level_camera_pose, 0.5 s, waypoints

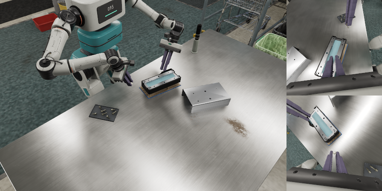R -67 879 996, 31 91 29, -26 38 -89, 13. L 134 862 1112, -28 84 -46, -85 1 53, 10. Base. Camera 1745, 1 70 71, 100 -1 0
R483720499531591529474538411013 L534715528472584454415501553010 B500500500

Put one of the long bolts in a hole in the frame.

R501717512551585509502509400007
